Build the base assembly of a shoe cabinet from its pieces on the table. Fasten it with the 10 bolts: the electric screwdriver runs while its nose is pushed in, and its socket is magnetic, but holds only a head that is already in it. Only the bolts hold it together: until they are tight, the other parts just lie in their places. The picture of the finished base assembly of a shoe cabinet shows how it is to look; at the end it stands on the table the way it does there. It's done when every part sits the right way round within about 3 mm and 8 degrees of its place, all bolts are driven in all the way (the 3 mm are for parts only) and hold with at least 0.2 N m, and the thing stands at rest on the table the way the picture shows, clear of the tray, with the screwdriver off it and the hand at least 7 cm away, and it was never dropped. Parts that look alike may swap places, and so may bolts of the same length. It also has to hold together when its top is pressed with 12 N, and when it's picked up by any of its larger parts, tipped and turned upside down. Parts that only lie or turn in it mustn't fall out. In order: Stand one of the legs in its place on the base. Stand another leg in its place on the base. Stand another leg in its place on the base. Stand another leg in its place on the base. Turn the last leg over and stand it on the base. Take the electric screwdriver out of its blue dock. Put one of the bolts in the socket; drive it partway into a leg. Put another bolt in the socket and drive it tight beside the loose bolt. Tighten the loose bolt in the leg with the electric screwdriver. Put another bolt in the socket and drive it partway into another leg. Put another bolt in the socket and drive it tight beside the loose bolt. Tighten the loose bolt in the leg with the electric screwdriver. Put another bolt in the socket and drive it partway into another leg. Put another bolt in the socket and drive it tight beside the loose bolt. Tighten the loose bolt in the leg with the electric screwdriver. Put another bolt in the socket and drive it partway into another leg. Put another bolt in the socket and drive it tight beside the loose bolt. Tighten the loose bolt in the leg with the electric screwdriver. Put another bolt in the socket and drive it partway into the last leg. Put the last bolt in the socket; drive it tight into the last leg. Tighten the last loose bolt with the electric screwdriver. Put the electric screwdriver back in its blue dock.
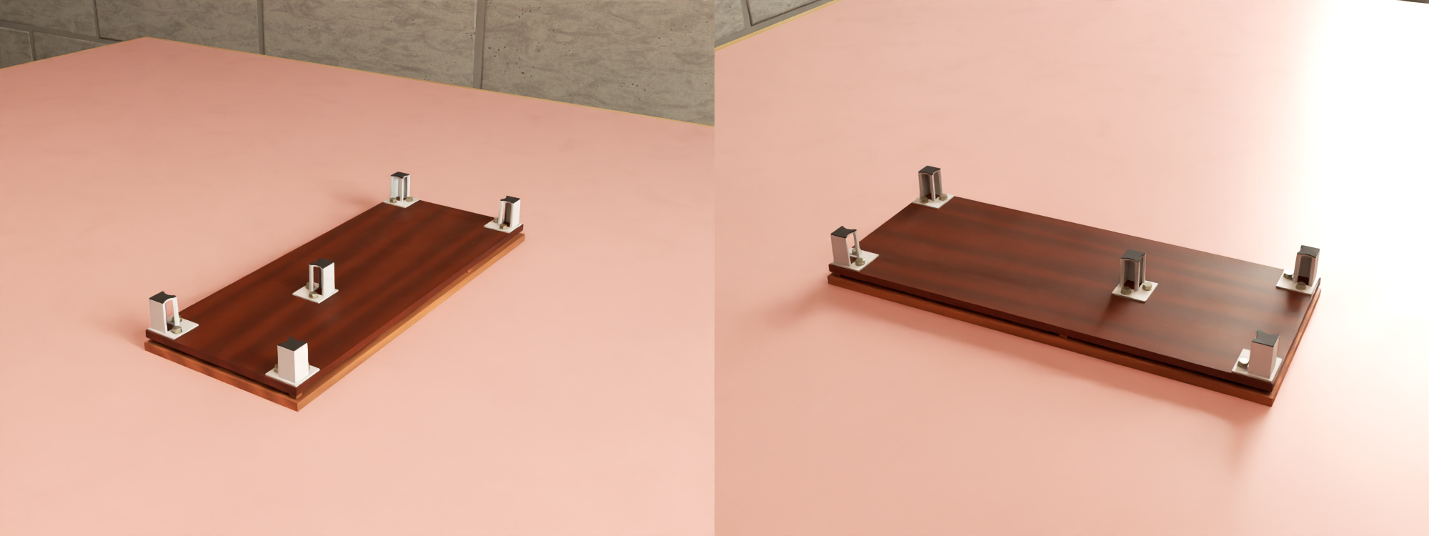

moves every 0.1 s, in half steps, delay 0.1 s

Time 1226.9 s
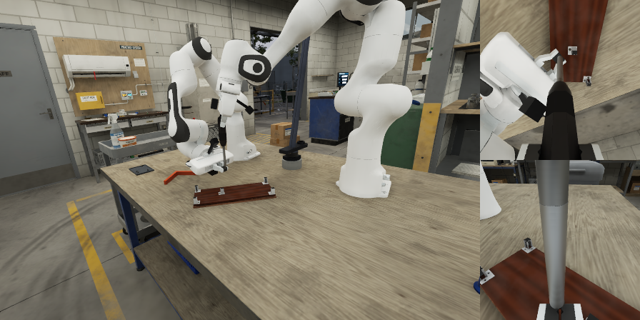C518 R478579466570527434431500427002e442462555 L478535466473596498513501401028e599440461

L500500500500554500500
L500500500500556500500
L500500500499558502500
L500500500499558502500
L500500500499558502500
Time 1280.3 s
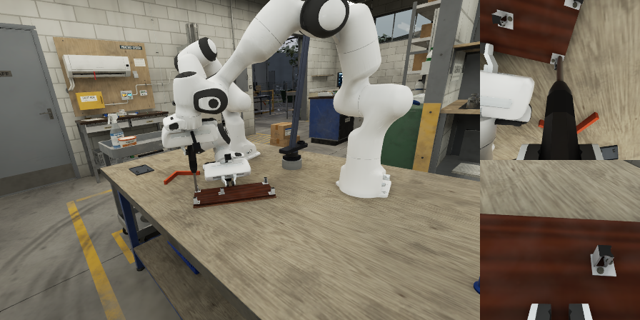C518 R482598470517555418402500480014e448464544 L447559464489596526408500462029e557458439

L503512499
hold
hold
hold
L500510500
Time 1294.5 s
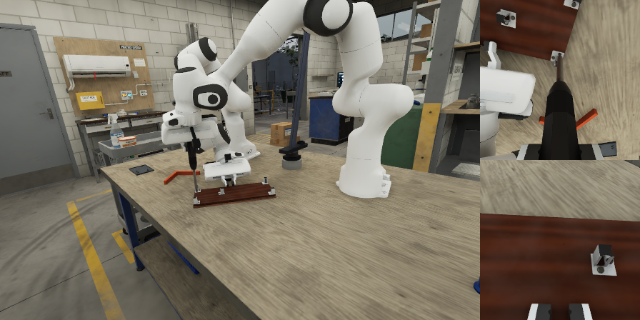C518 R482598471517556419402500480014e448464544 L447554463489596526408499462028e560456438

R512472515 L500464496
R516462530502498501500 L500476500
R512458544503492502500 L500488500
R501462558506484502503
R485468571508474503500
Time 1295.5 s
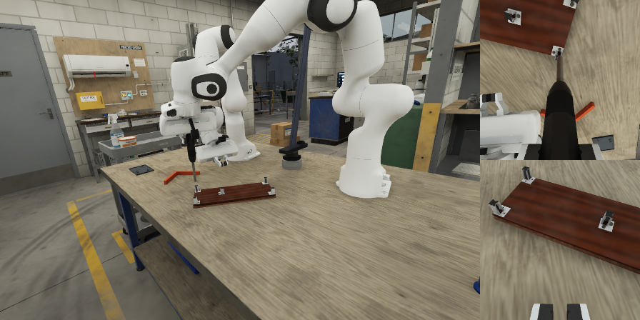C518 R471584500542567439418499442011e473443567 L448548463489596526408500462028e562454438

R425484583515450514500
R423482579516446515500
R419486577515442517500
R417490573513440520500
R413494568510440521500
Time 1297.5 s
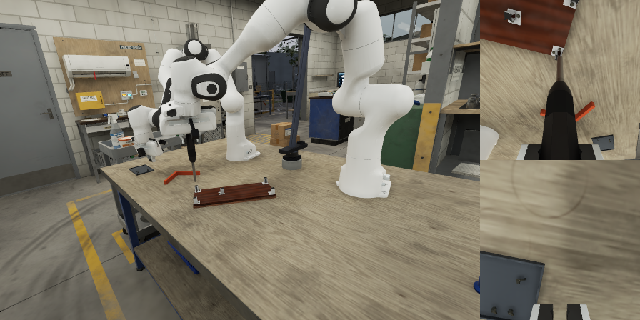C518 R371590547507599509582499442011e439455585 L448548463489596526408499462028e562454438

R402530520487464508500
R420532517488470507500e450552532
R443532511492478505500
R463532509495486504500
R480524501
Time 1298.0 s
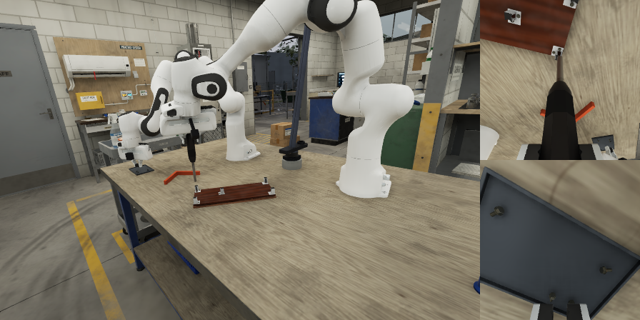C518 R349598551501600501595499468011e424470593 L448548463489596526408499462028e562454438

R492518502
R499510497499500502500
hold
hold
hold
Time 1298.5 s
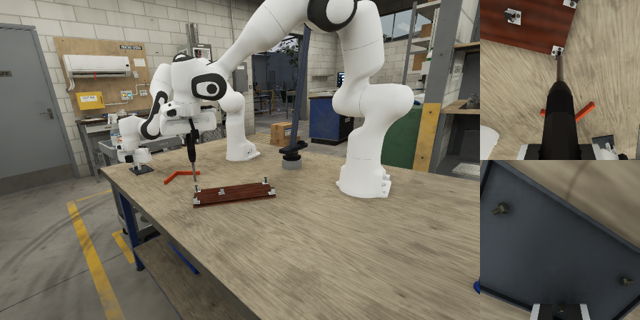C518 R348601551500600500595500468011e423471593 L448548463489596526408500462028e562454438

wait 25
R500500500500496500500
R500502500500488500500
R502502501500482500500
R502502501500486500500
hold
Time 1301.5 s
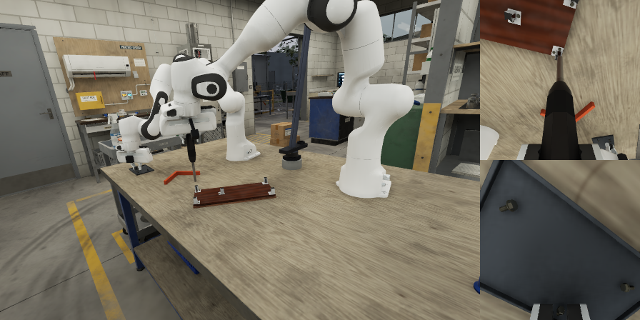C518 R349601551500600500597500477011e423472594 L448548463489596526408500462028e562454438

R500500500500498500500
hold
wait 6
R500502500
R500504500
hold
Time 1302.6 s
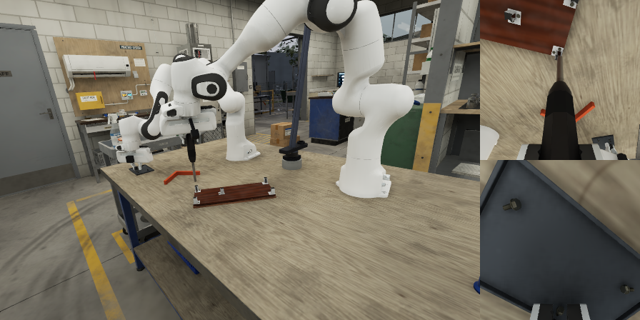C518 R349601551500600500598500479011e422472594 L448548463489596526408500462028e562454438

R500502500
R500502500
hold
R500502500
R500502500
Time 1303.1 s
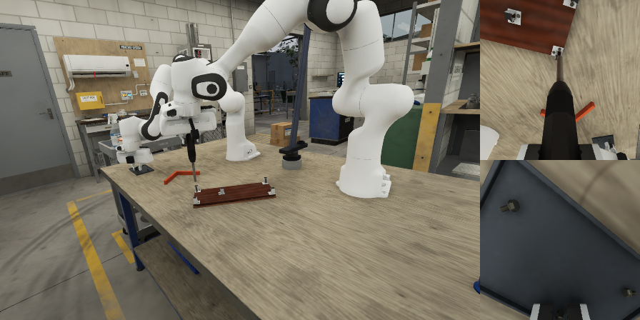C518 R349602551500600500598500479011e422472594 L448548463489596526408500462028e562454438

R500504500
hold
R500502500
R500502500
R500504500
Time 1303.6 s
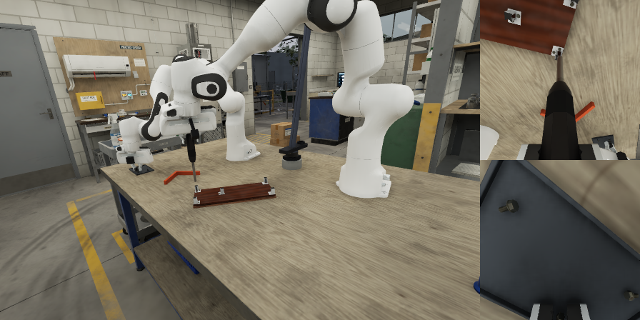C518 R348602551500600500598500479011e422473594 L448548463489596526408500462028e562454438

hold
hold
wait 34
R500500500500500500497
R500500500500500500508
hold
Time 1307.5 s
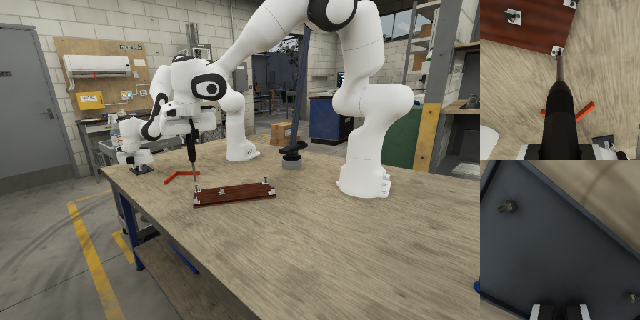C518 R348603551500600500598500479007e422473594 L448548463489596526408500462028e562454438

R500500500500500500497
R500500500500500500497
hold
hold
hold
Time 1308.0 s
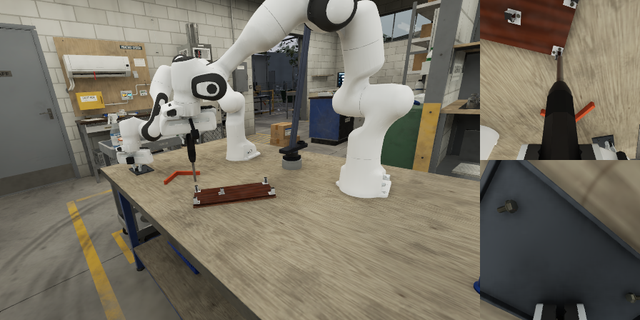C518 R348603551500600500598500479006e422473594 L448548463489596526408500462028e562454438

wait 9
R500496500
R501488498
R502486501
R501488506
R503494514
R506498520
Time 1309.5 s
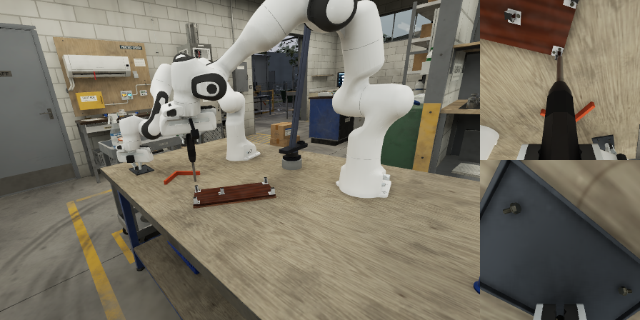C518 R349600552500600500598500479006e423471594 L448548463489596526408500462028e562454438

R508502524
R507502522
R504504512
R503508507
R501510503
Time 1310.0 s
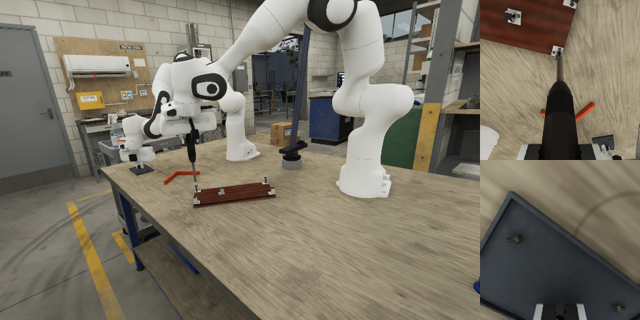C518 R350601557500600500598500479006e424470596 L448548463489596526408500462028e562454438

R500506500
R500504500
R500504500
hold
hold
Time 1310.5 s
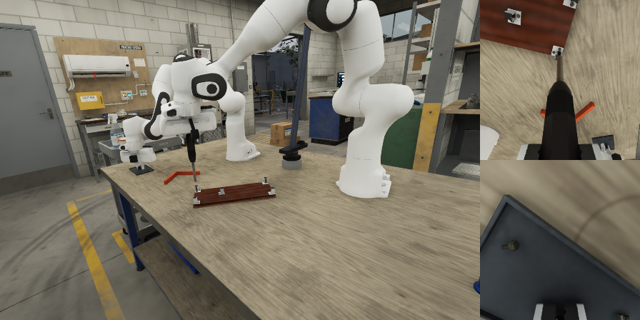C518 R350603557500600500598500479006e423471596 L448548463489596526408500462028e562454438

R498500499
hold
hold
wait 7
R500500500500500500506
hold
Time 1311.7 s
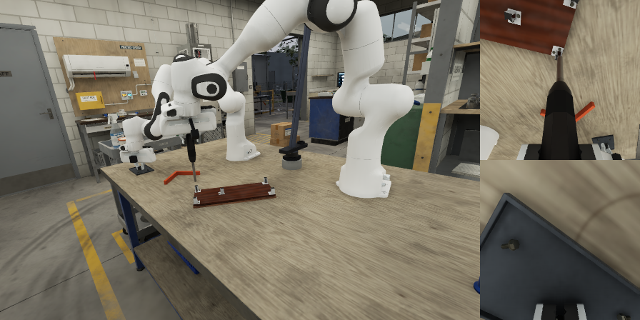C518 R350603557500600500598500479006e423471596 L448548463489596526408500462028e562454438

R500498500502502501500
R500494500
R499490494500506500500
R497490491500514500500
R494490487500520500500
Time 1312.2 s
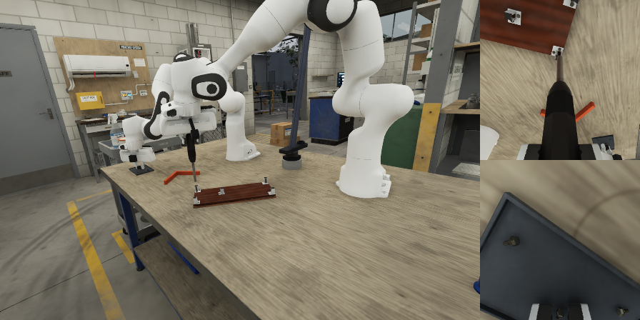C518 R350601556499600501596501473012e424470595 L448548463489596526408500462028e562454438

R494492484500526500503
R492494483500526500500
R495498482500522500500
R497500491500516500497
R499502494
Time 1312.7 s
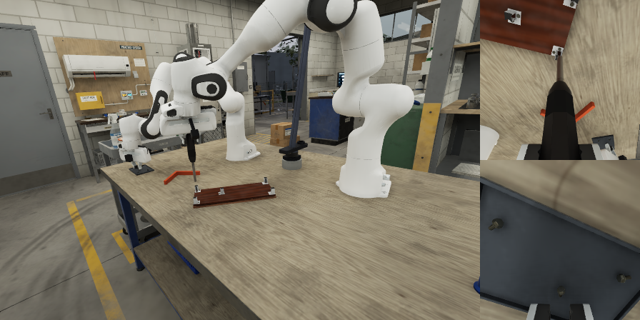C518 R348600552500600501589500454015e424470591 L448548463489596526408500462028e562454438

hold
hold
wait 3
R500500500500500500503
hold
hold
